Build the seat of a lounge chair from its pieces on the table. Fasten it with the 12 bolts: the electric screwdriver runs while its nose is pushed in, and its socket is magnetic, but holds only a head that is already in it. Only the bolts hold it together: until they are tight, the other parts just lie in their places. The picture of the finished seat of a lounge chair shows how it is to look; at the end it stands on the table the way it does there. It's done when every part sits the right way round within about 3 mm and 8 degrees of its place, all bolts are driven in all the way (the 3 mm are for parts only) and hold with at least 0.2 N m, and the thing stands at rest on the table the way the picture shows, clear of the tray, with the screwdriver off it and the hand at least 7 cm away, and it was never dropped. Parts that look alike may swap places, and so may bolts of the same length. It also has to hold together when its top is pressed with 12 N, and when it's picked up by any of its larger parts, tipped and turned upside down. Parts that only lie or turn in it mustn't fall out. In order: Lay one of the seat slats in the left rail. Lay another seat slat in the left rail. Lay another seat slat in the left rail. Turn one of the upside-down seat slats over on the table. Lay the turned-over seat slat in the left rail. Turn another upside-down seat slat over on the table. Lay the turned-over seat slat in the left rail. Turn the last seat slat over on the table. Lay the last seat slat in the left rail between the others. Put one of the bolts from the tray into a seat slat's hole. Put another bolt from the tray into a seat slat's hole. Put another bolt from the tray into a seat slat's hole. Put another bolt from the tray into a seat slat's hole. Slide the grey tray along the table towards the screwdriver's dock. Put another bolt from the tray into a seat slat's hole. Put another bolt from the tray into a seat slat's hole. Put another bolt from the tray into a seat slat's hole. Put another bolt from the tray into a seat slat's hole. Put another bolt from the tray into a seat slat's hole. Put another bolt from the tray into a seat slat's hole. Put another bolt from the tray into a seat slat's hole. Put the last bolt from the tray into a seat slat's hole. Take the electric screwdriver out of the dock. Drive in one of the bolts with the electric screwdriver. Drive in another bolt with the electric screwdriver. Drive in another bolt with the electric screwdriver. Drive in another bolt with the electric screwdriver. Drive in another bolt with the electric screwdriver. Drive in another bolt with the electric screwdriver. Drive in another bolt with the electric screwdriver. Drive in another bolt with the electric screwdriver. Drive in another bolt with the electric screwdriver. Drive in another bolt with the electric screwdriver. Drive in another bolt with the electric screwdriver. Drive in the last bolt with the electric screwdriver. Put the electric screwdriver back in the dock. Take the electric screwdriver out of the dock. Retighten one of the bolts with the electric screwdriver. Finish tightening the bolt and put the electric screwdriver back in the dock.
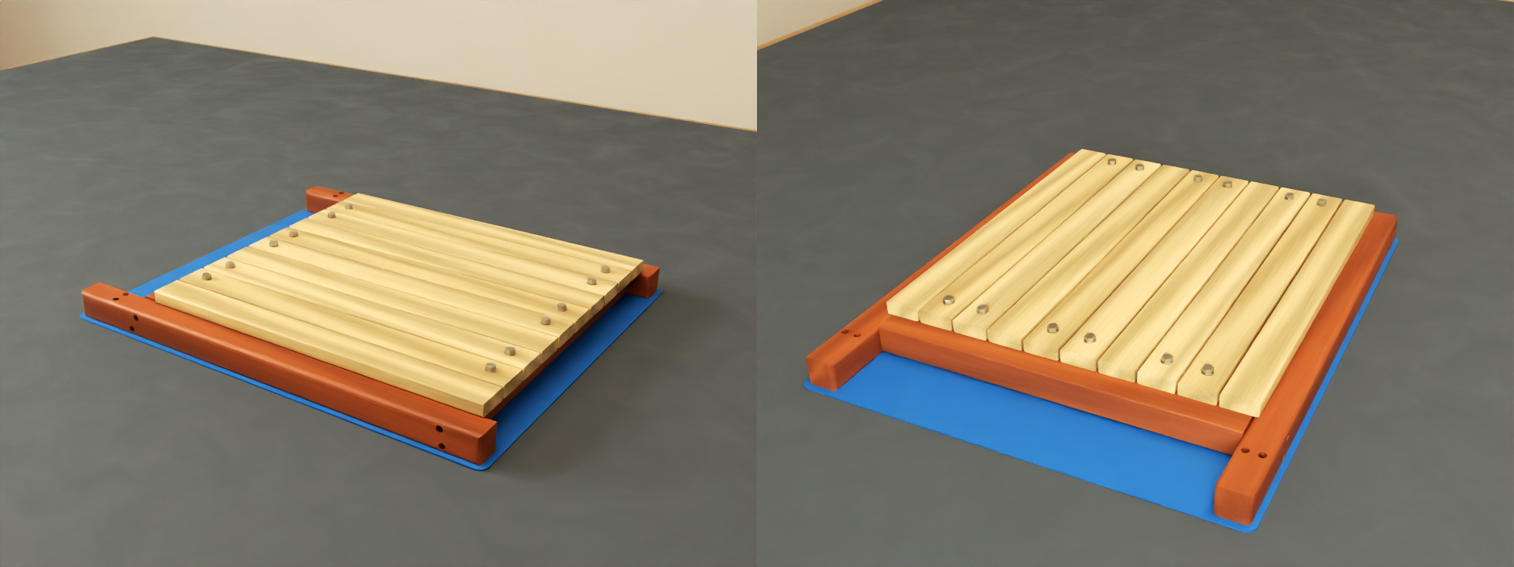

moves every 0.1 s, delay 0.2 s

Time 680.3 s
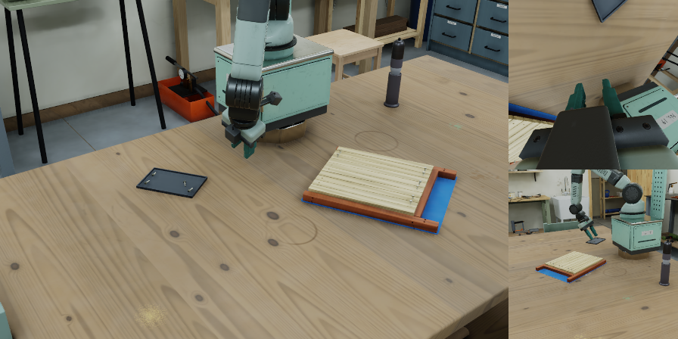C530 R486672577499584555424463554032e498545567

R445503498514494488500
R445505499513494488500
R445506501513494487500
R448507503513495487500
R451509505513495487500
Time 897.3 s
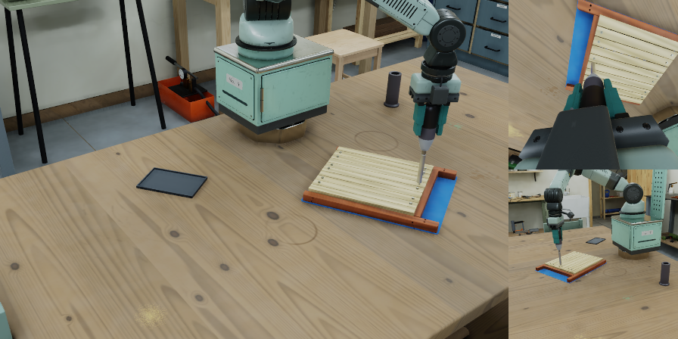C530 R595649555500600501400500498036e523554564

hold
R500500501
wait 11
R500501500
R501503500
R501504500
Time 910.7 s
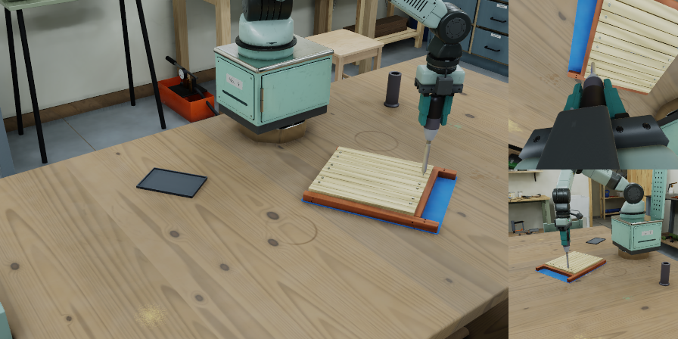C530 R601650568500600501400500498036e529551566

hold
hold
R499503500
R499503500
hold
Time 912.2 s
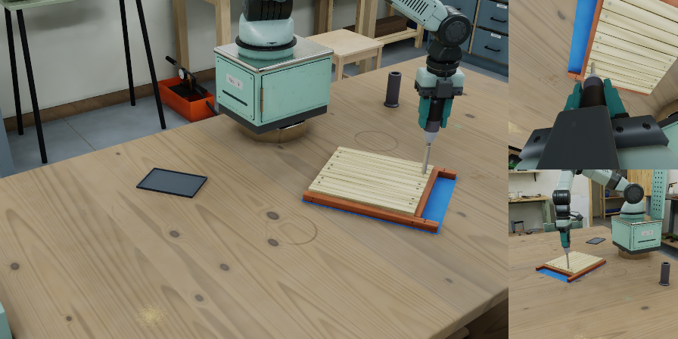C530 R601651568500600501400500498036e530552566

hold
hold
hold
hold
R499503500
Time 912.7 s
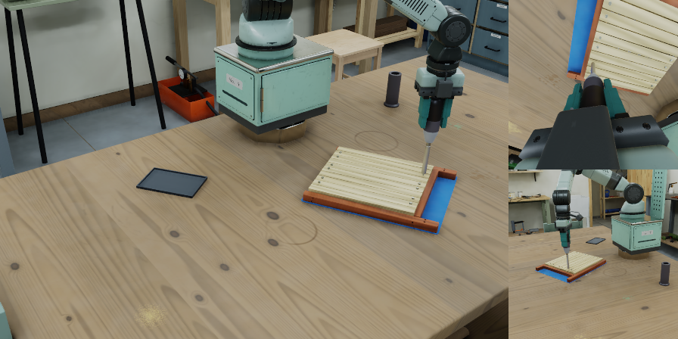C530 R601651568500600502400500498036e530552566

hold
R499503500
hold
R500503500
hold
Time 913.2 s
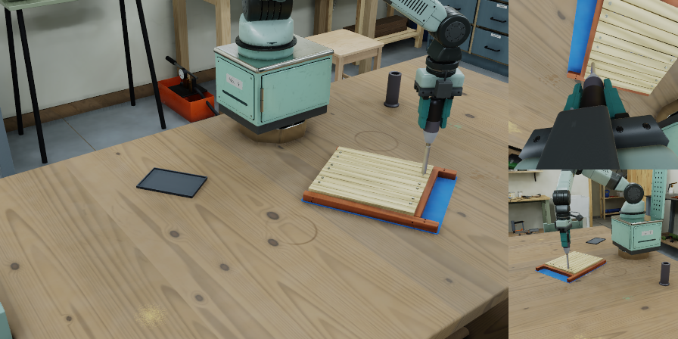C530 R601651568500600501400500498036e530552566

hold
R499503500
hold
hold
R500503500
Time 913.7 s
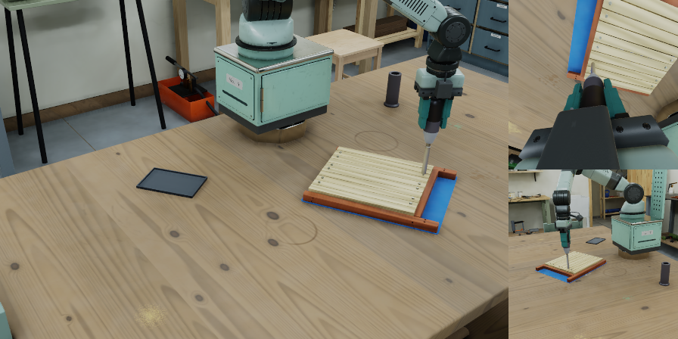C530 R601652568500600501400500498036e530553566

hold
hold
R499503500
hold
hold
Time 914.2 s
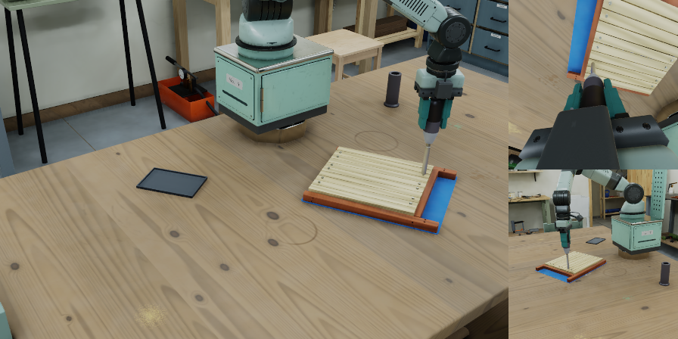C530 R601652568500600501400500498036e530553566

hold
R500504500
hold
R499503500
hold
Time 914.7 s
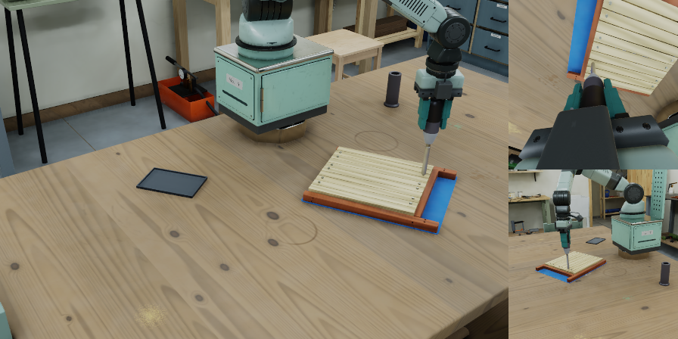C530 R601652568500600501400500498036e530553566

hold
R500503500
hold
hold
hold
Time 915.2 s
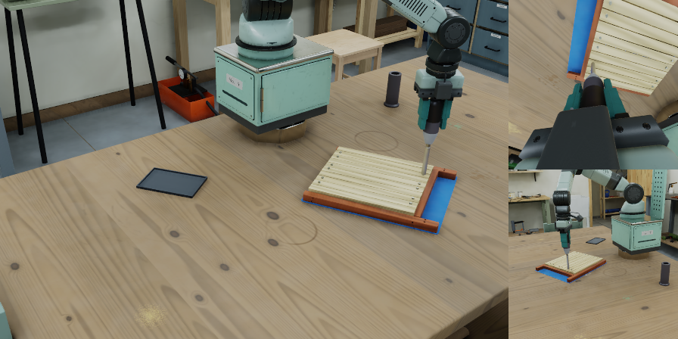C530 R601652568500600501400500498036e530553566

R499503500
hold
R499504500
hold
R500503500
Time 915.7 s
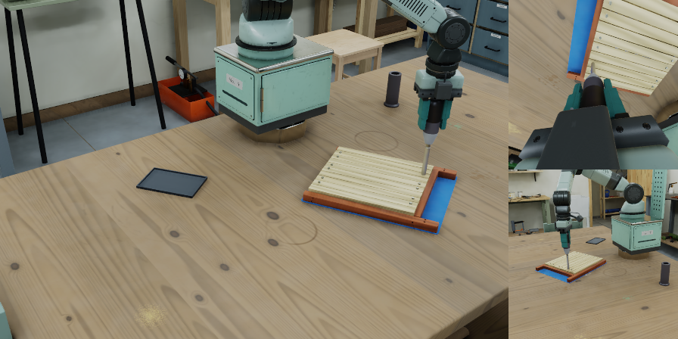C530 R601652568500600501400500498036e530553566

hold
hold
R499503500
hold
R499504500
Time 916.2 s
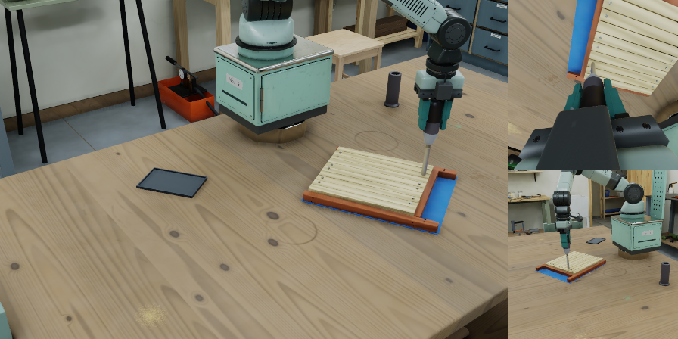C530 R601652568500600501400500498036e530553566

hold
R500503500
hold
hold
R499504500
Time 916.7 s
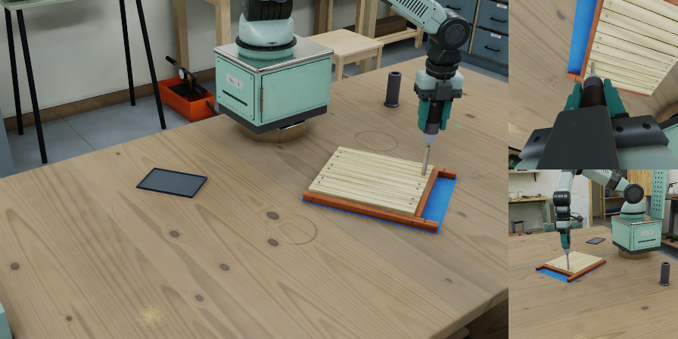C530 R601653568500600501400500498036e530553566

hold
R499503500
hold
hold
hold
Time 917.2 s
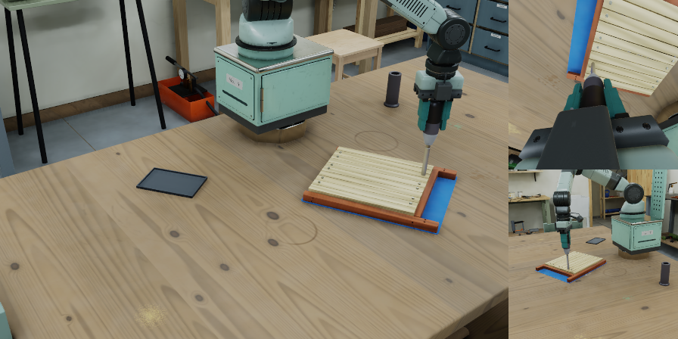C530 R601653568500600501400500498036e530553566

hold
hold
hold
Re502499501
hold
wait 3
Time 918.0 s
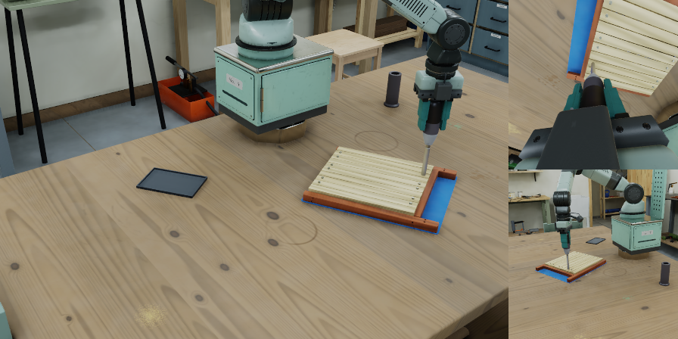C530 R601653568500600501400500498036e530553566

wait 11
R500502500
R500501500
R500498500
R501495502
R502492505
R504489509
R505490510
R504495509
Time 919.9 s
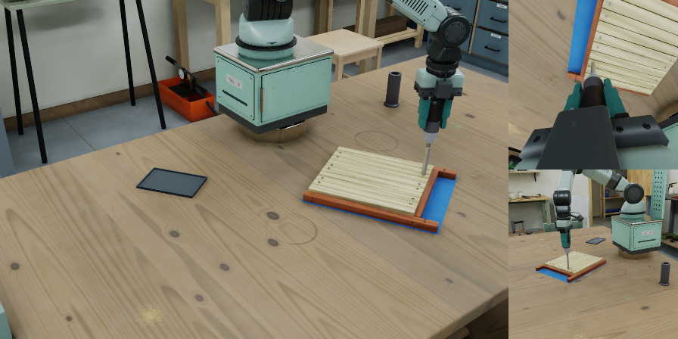C530 R601651568500600501400500498036e531551567

R503498508
R502500506
hold
hold
hold
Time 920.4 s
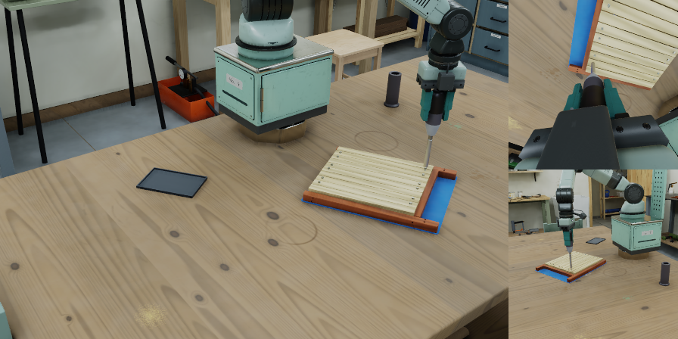C530 R603649573500600501400500498036e532550568

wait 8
R501501500
R501504500
R500505500
R500504500
hold
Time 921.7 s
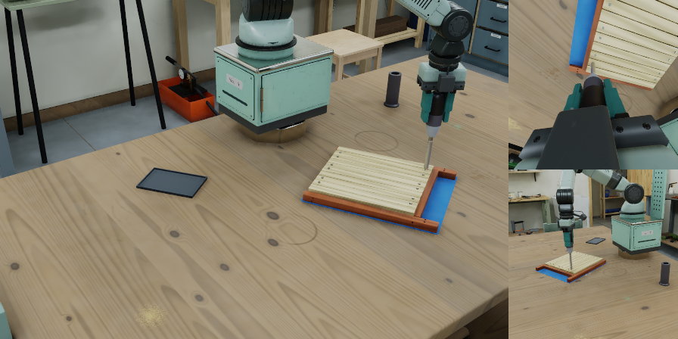C530 R603650573500600501400500498036e533551568

hold
R499503501
R499504501
R500504501
R500503499
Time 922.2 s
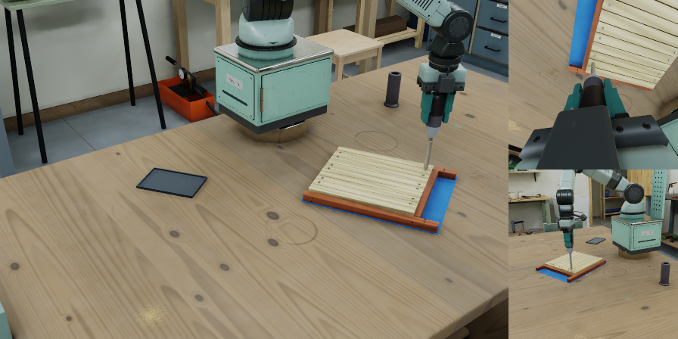C530 R603651573500600501400500498036e533551568

hold
hold
hold
hold
hold
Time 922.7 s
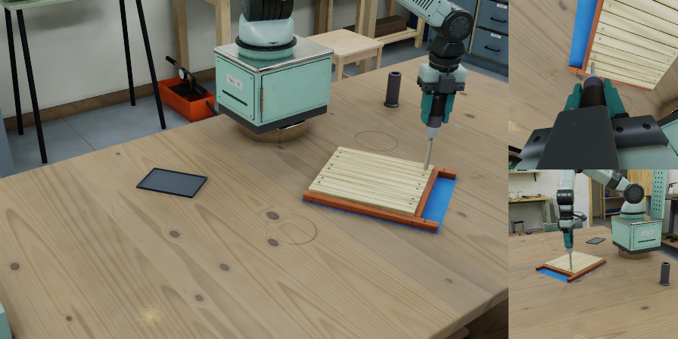C530 R603651573499600501400499498036e533551568

hold
hold
R499501500
hold
hold
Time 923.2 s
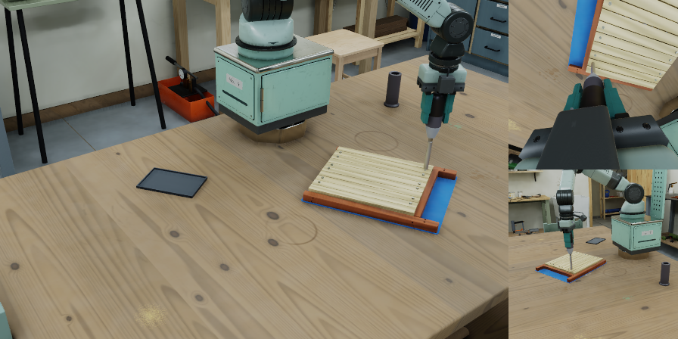C530 R603651573500600501400500498036e533551568

hold
R500502500
hold
R500503500
hold
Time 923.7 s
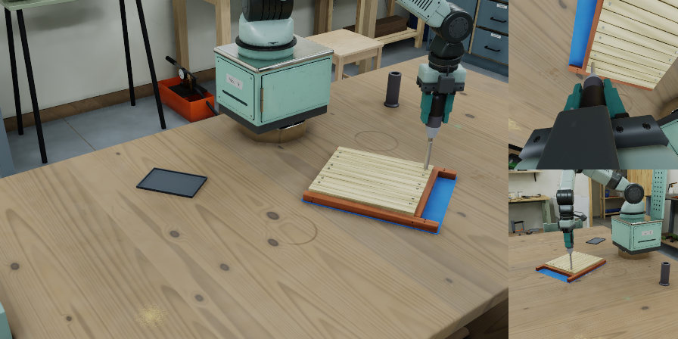C530 R603651573500600501400500498036e533551568

R499503500
hold
R499503500
hold
hold
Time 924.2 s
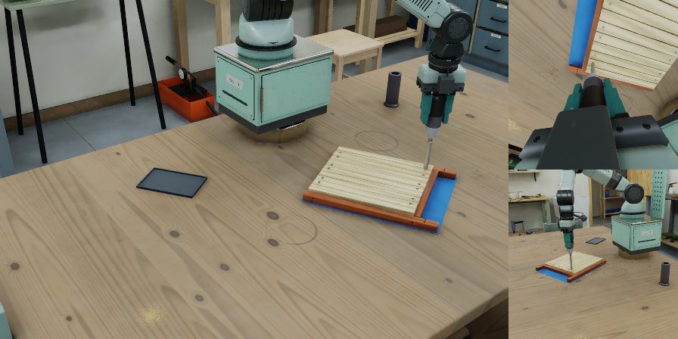C530 R603651573500600501400500498036e533551568

R500503500
hold
hold
R499503500
hold
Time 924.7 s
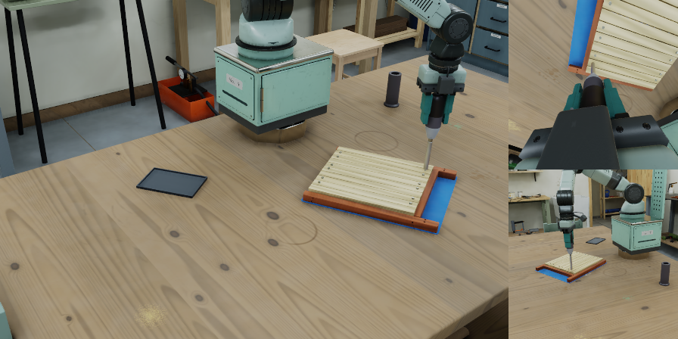C530 R603651573500600501400500498036e533551568

hold
R500503500
hold
hold
R499503500
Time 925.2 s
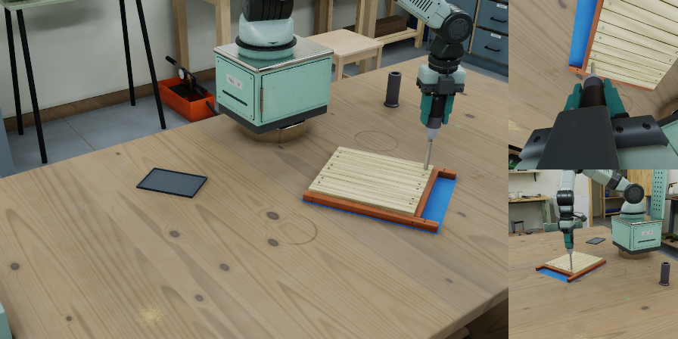C530 R603652573500600501400500498036e533551568

hold
hold
hold
R500503500
hold
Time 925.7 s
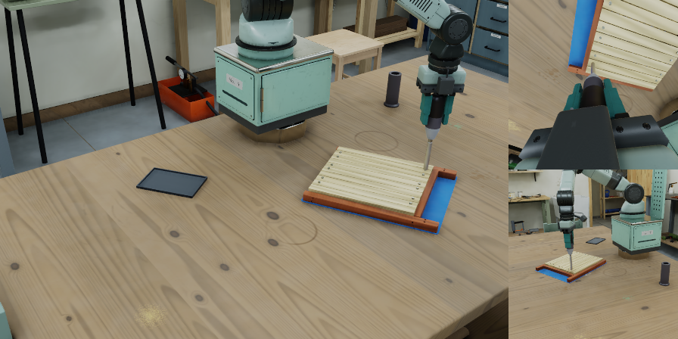C530 R603652573500600501400500498036e533551568

hold
R499503500
hold
hold
hold
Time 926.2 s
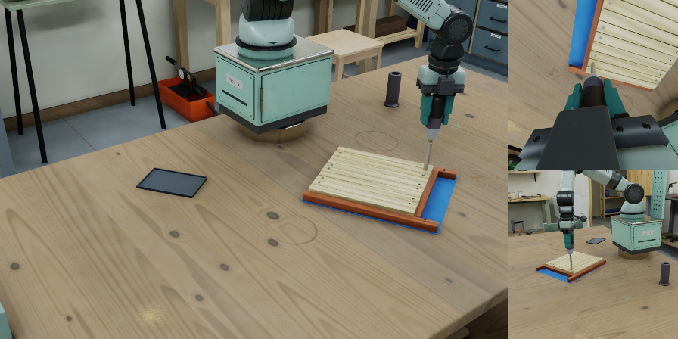C530 R603652573500600501400500498036e533552568

R500503500
hold
hold
R499503500
hold
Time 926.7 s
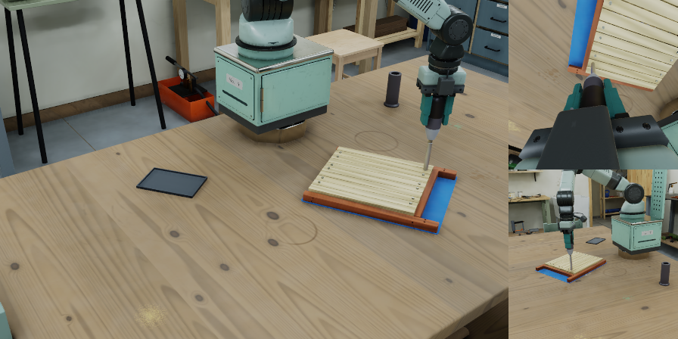C530 R603652573500600501400500498036e534552568

hold
hold
R500503500
hold
hold
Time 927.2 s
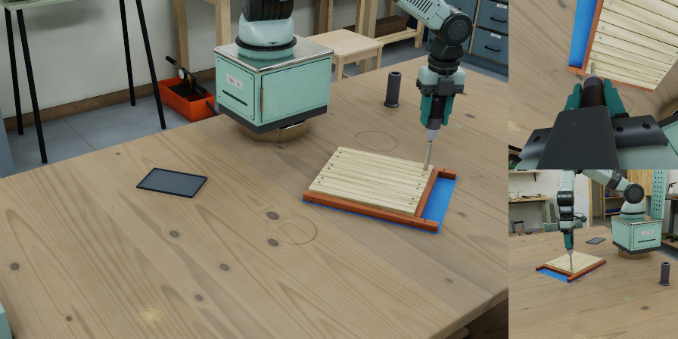C530 R603652573500600501400500498036e533552568

hold
R499503500
hold
hold
hold
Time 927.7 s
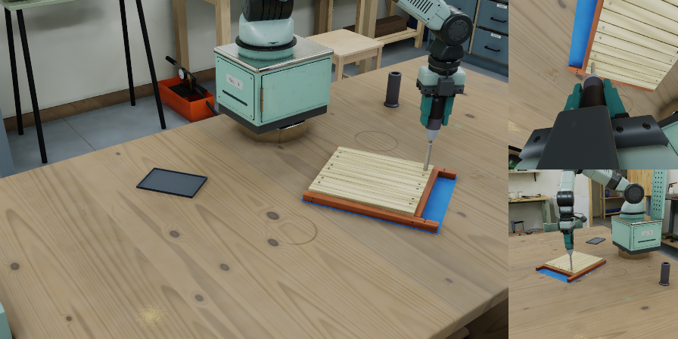C530 R603652573500600501400500498036e534552568

hold
R500503500
hold
hold
hold
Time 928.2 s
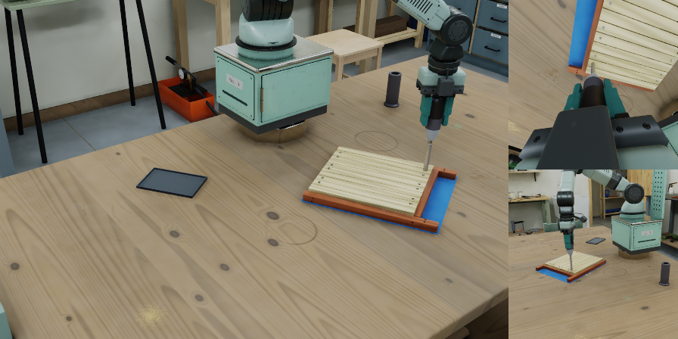C530 R603653573500600501400500498036e534552568

hold
hold
hold
hold
hold
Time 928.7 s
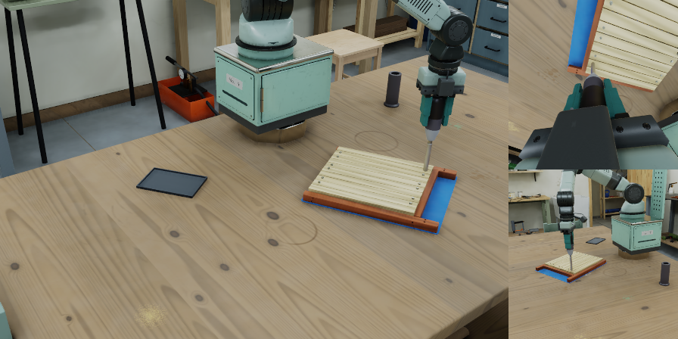C530 R603653573500600501400500498036e534552568

hold
hold
hold
hold
hold
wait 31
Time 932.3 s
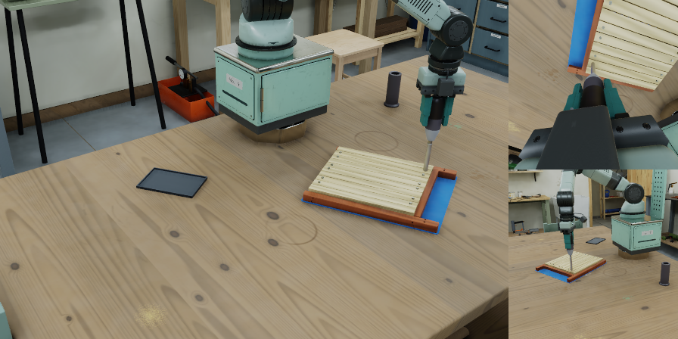C530 R603653573500600501400500498036e534552568

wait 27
R499501500
R499499500
R499495501
R500490504500501500500
R500483512500503500500
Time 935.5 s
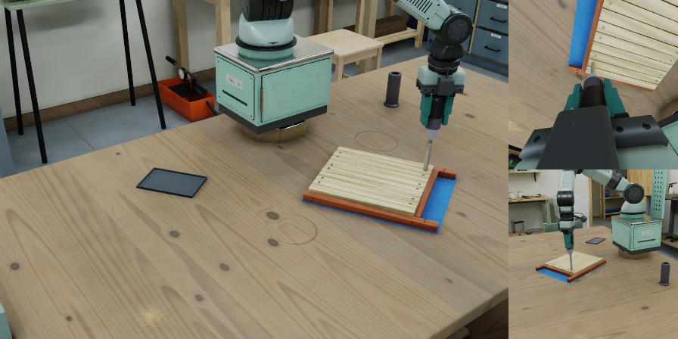C530 R603652573500600501400500498036e533552568

R500478521501504500500
R500477531500506500500
R500477539500507500500
R501480545500507500500
R501481550501508500500
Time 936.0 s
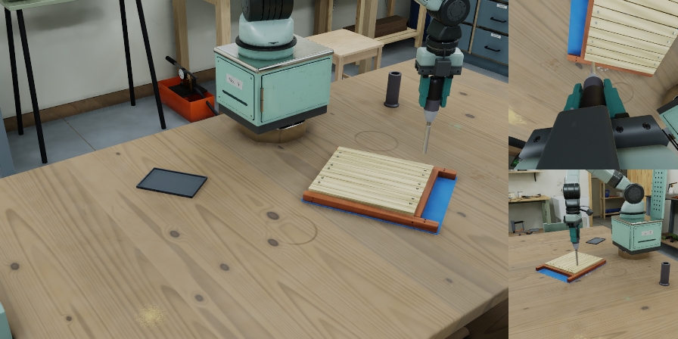C530 R603642585500600501400500506036e533542574

R500483551501508500500
R501483553500508500500
R501484553500508500500
R501485553500508500500
R500486552501507500500
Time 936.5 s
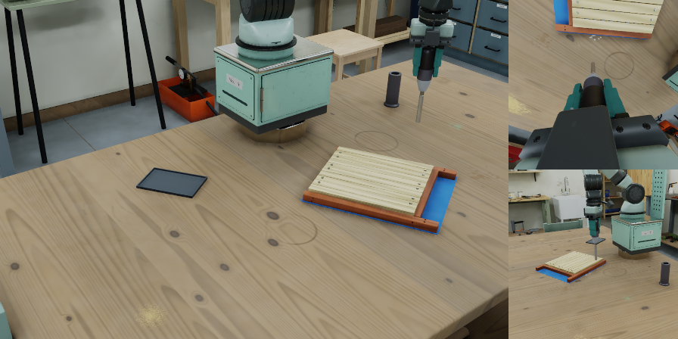C530 R604633612501600501402501521036e539532587

R501487553501507500500
R501488554500508500500
R502488554500508500500
R501489553500507500500
R501490554501507500500
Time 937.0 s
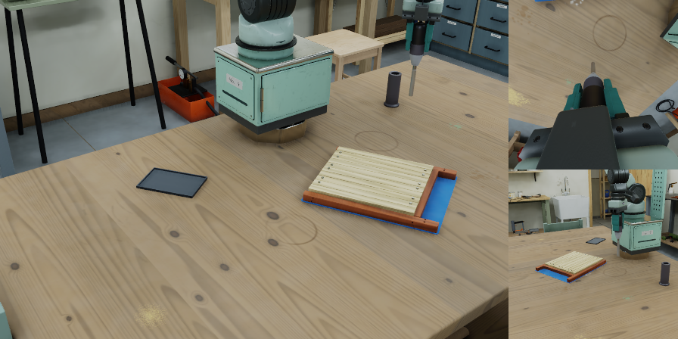C530 R605627639501600501406500534036e546525601

R500491555501505500500
R500492555501504500500
R500494554500502500500
R500496552
R500500547
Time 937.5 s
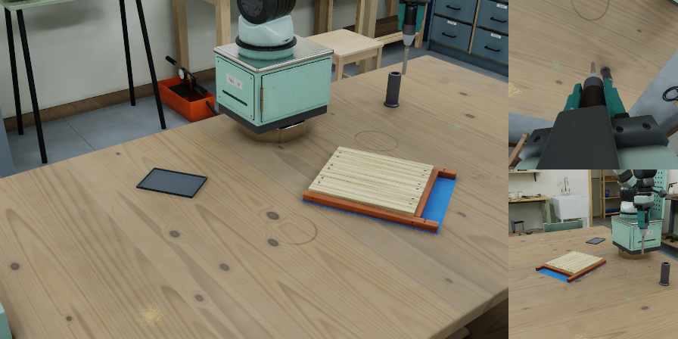C530 R606623668501600501409500542036e556524616

R501503542
R501509532
R501516523
R500524513
R500529506
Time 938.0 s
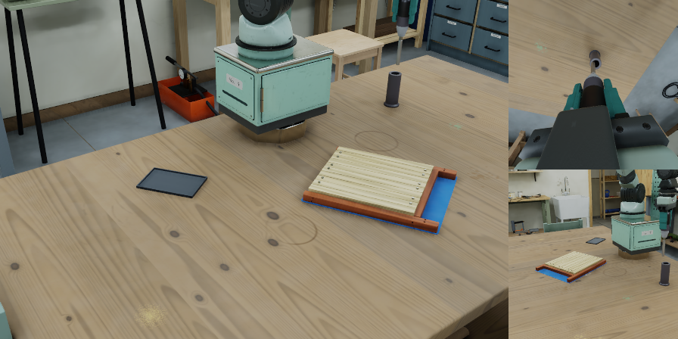C530 R606626686501600501409500542036e564527626

R499532503
R499533501
R500533500
R500534500e514514510
R500530500
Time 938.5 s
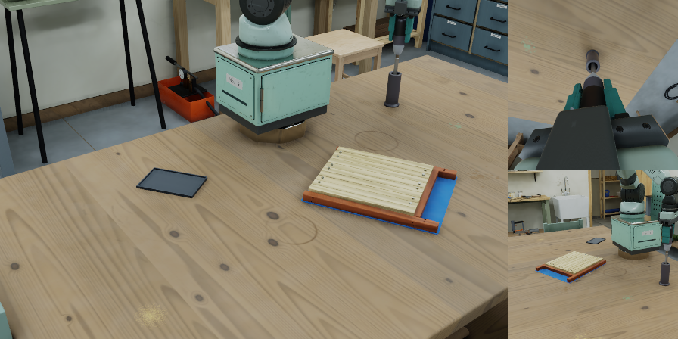C530 R606644689501600501409500542036e574536631

R500525500
R500516500
R500510500
R500504500
hold
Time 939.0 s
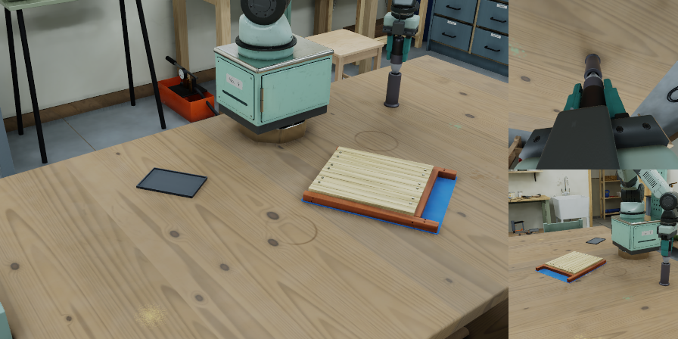C530 R606656689501600501409500542036e579541635

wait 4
R500500500
R500502500
R500504500
R500505500
R500503500
